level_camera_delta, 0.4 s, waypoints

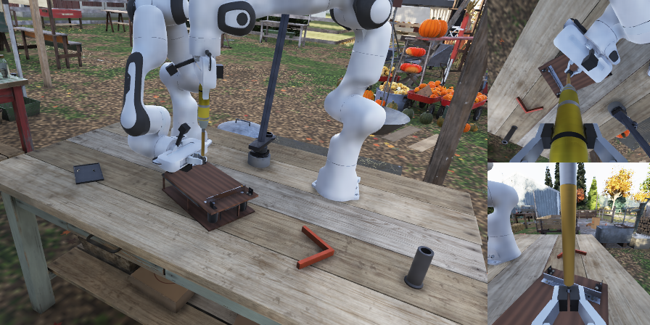R -102 470 978, 89 0 -45, -45 0 -89, 2. L -97 249 976, 2 100 0, -25 1 97, 34. Camera 648, 3 43 90, 100 -8 0

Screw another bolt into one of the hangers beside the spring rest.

R499493499500500500503 L500499500500500500466
